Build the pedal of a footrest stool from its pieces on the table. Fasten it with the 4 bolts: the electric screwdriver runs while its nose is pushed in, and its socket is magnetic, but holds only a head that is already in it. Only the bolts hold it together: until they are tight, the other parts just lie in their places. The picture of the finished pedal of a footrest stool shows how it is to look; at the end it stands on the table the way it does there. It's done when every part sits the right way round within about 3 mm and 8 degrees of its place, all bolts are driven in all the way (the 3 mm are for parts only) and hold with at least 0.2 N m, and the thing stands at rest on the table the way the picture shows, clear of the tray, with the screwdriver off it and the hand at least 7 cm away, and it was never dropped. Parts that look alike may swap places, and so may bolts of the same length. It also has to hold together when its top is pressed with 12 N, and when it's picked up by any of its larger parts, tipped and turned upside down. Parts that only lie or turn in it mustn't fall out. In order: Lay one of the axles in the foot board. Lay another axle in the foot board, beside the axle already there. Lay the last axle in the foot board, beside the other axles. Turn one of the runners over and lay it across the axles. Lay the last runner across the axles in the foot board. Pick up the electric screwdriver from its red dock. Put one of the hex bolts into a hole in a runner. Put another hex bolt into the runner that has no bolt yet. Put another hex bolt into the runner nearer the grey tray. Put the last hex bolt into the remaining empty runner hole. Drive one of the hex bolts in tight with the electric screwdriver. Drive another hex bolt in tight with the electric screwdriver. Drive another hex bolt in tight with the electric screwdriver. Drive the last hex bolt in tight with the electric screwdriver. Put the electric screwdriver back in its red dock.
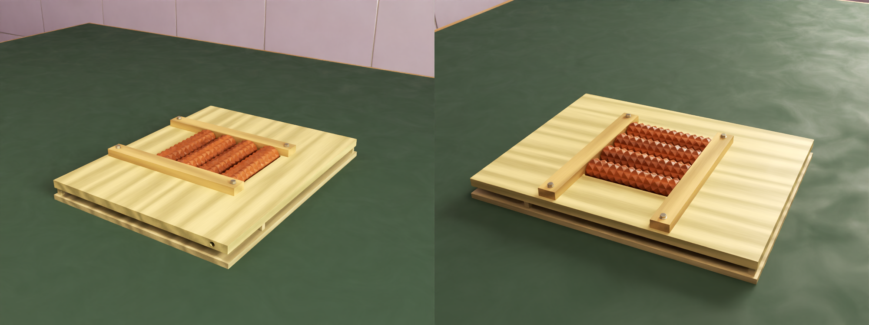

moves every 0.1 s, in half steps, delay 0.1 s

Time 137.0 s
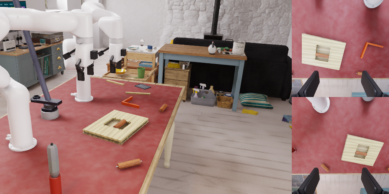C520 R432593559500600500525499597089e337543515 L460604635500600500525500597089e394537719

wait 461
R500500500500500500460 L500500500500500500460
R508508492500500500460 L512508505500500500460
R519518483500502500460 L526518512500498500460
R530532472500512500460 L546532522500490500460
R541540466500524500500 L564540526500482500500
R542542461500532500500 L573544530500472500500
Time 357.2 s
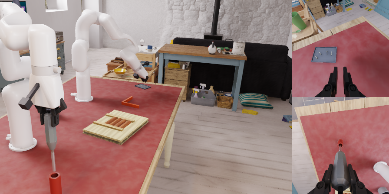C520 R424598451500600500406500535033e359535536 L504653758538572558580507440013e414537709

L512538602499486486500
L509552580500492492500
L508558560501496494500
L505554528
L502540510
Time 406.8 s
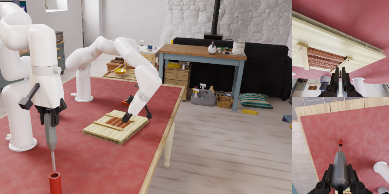C520 R424598451500600500406500535033e359535536 L477658580445584505495503400006e448579658

L500528482
L501514494
hold
L502500501500500498500
L502500501
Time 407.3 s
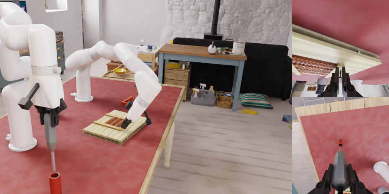C520 R424598451500600500407500535033e359535536 L476662577446584504496503400006e448582656

hold
hold
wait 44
L499502502
L499504502
L499506502
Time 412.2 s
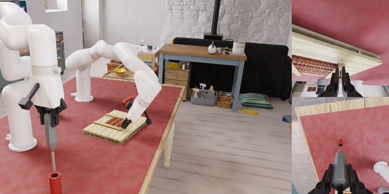C520 R424598451500600500406500535033e359535536 L476663578446584505496503400006e448581656

L500504500
hold
L502502500
hold
L500504500
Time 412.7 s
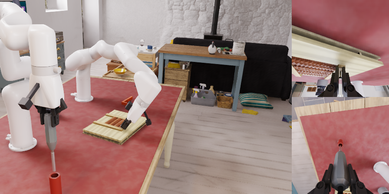C520 R424598451500600500406500535033e359535536 L476664578446584505496503400006e448582656

hold
L498504500
hold
hold
hold
hold
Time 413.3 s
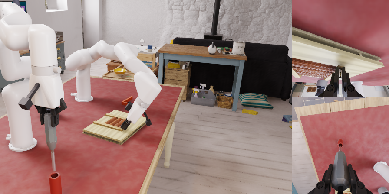C520 R424598451500600500406500535033e359535536 L476664578446584504496502400006e448582656

hold
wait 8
L500502500
hold
hold
hold
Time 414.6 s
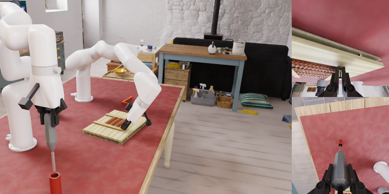C520 R424598451500600500406500535033e359535536 L476664578446584504496503400006e448582656

hold
hold
hold
hold
hold
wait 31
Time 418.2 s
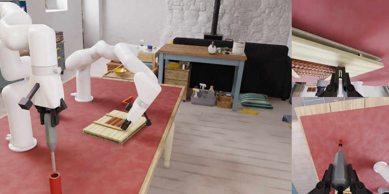C520 R424598451500600500406500535033e359535536 L476664578446584504496503400006e448582656

hold
hold
hold
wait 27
L500502500500500500514
L500504500500500500507
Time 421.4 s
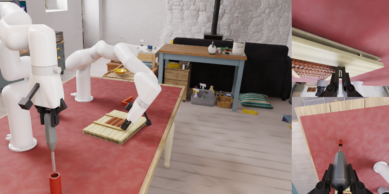C520 R424598451500600500406500535033e359535536 L476664578446584504496503400006e448582656

hold
hold
L500496500
L500484500
L500468502
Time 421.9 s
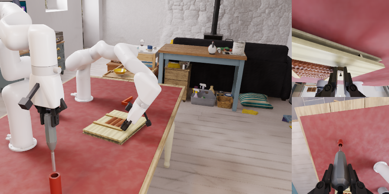C520 R424598451500600500406500535033e359535536 L476664578446584505496503400013e448582656

L502458518500500500500
L504456542502500500500
L509466572506496499500
L508472595510494498500
L511482608515490494500
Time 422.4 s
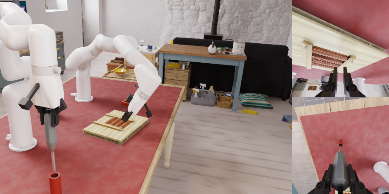C520 R424598451500600500406500535033e359535536 L478654591447585506498506400013e446568664

L511488615521486493500
L510494613525482492500
L513496614528480489500
L512498610530480487500
L510500611530478487500
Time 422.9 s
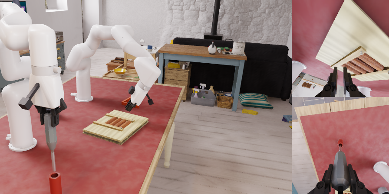C520 R424598451500600500406500535033e359535536 L480653620453586517515527405013e438554675

L511500615529478485500
L512500612529480485500
L511500608527480483500
L510502613527478483500
L512498610526478481500
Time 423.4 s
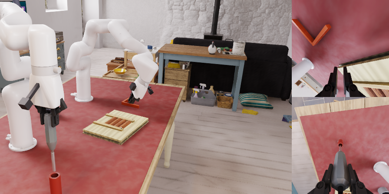C520 R424598451500600500406500535033e359535536 L483653650460587529539545419013e430546683

L510500611527480483500
L512500612528480481500
L510502611526480479500
L509500609526480479500
L512498612526480478500
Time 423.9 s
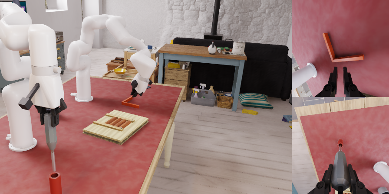C520 R424598451500600500406500535033e359535536 L486653679468585542560553441013e424542689

L512500612526480478500
L511502608524480478500
L510500613523480476500
L510500611523482476500
L512500610523482474500
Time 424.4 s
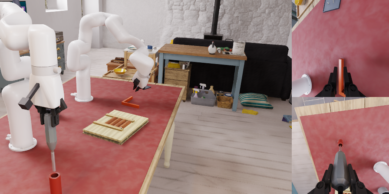C520 R424598451500600500406500535033e359535536 L489653708475580555580549465013e421539694

L512502610523482474500
L512500610521482475500
L511498608521484475500
L510498613520484473500
L511500608520484471500
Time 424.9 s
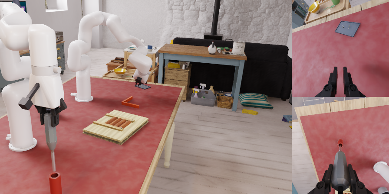C520 R424598451500600500406500535033e359535536 L492653737483574566593533487013e421539699

L513502614520482471500
L512504612520484471500
L512508610518488471500
L510512613516488474500
L512524610513490478500
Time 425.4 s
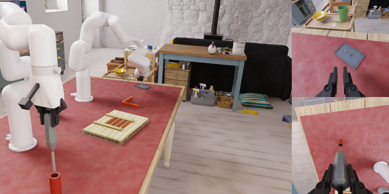C520 R424598451500600500406500535033e359535536 L494655766490565575599510505013e427541702

L514532604510494483500
L508544586507496488500
L508550560
L508550533
L504536516
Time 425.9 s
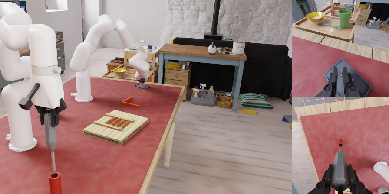C520 R424598451500600500406500535033e359535536 L496665786492562578600501509013e442550704

L504520501
hold
hold
L500500500
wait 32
L500502500
L500504500
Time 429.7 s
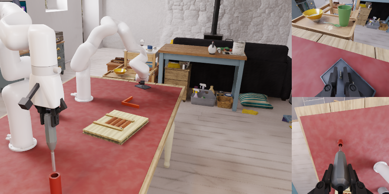C520 R424598451500600500406500535033e359535536 L496668786493562578600500509013e444551704

L502508500
L502510500
L500510500
L500506500
L500504500
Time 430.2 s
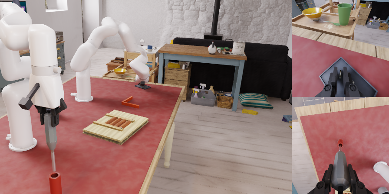C520 R424598451500600500406500535033e359535536 L496670786493562578600500509013e445553704

L500504500
L500504500
L500504500
L500502500500500500487
L500502500
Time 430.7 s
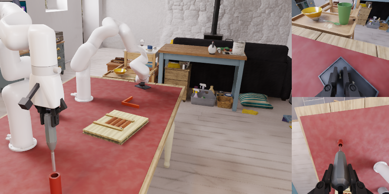C520 R424598451500600500406500535033e359535536 L497671786493562578600500509013e446553704

hold
hold
hold
hold
L500498500
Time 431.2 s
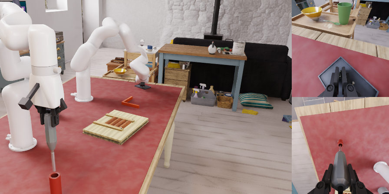C520 R424598451500600500406500535033e359535536 L497671786493562578600500509006e446553704

L500488500
L500478500
L500472500
L498476500
hold
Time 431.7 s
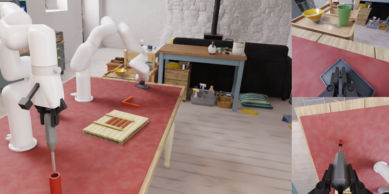C520 R424598451500600500406500535033e359535536 L496666786493562578600500508006e442550704

hold
L500500500
hold
Le506504482
hold
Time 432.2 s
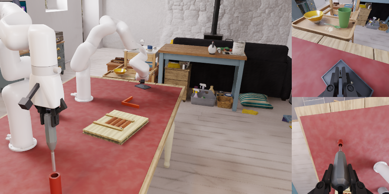C520 R424598451500600500406500535033e359535536 L496665786493562578600500509006e442550703

hold
hold
hold
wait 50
L499486494
L499470488
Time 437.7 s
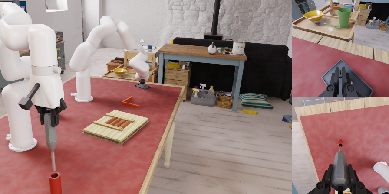C520 R424598451500600500406500535033e359535536 L496665786493562578600501509006e442550702

L494456465496502501500
L481456439493502506500
L475464413488504509500
L469474394481506515500
L465484385474508519500
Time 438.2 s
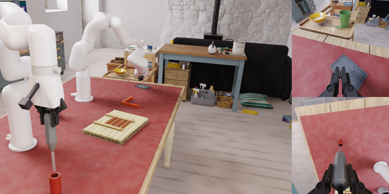C520 R424598451500600500406500535033e359535536 L493655771493567574600505506006e425540702

L466488383470510521500
L467494387468512522500
L468500384468514520500
L467502387467512518500
L465500387467514518500
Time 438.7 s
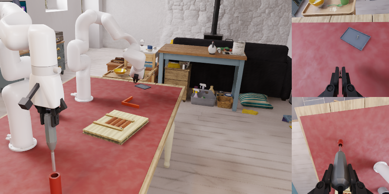C520 R424598451500600500406500535033e359535536 L484653742487582556597521491006e408536705

L463498386465514518500
L463498386465516517500
L467496387466516514500
L467496385466516514500
L468498382464516515500
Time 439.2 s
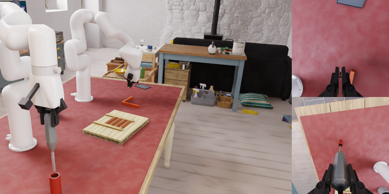C520 R424598451500600500406500535033e359535536 L475653712482593532591528470006e399535708

L468498382464516513500
L468500382463516511500
L467502387465516508500
L467504387463518509500
L469502388465518506500
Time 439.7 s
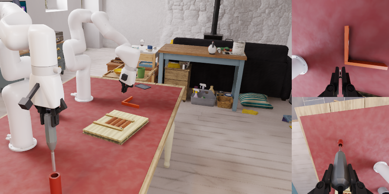C520 R424598451500600500406500535033e359535536 L466652683476597507583524449006e397535709

L471502388463516507500
L474500391464516504500
L473500387464516504500
L470502384464516502500
L467508387467512502500
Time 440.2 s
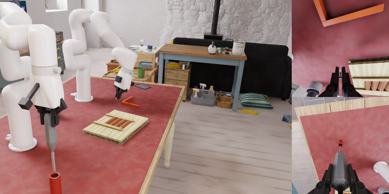C520 R424598451500600500406500535033e359535536 L459653654470594481572510431006e400535706

L470514390473510500500
L473522402482508500500
L479530419487504499500
L484534448
L492532473
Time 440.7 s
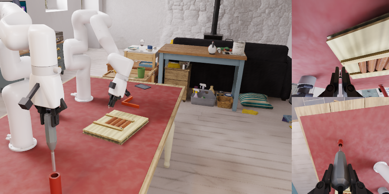C520 R424598451500600500406500535033e359535536 L452657631467589468567498426006e405536697

L498522490
hold
hold
hold
hold
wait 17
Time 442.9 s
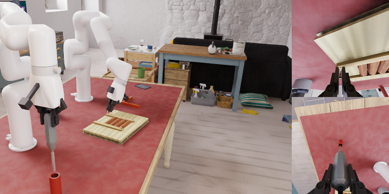C520 R424598451500600500406500535033e359535536 L451661627468589467567497426006e408536693

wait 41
L500502500
L500506498
L500508498
L500506498
L500504500
hold
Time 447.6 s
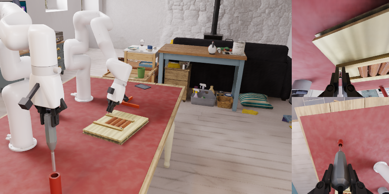C520 R424598451500600500406500535033e359535536 L451663627468589467567497426006e409537692

hold
L500502500
L500504500
L500506500
hold
hold
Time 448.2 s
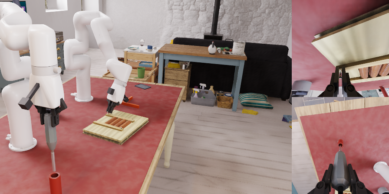C520 R424598451500600500406500535033e359535536 L451664627468589467567497426006e409537691

hold
hold
hold
hold
hold
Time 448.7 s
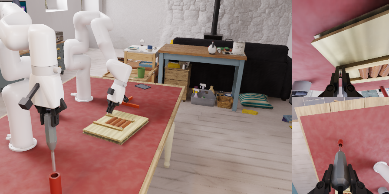C520 R424598451500600500406500535033e359535536 L451664627468589467567497426006e409537691

hold
hold
hold
hold
hold
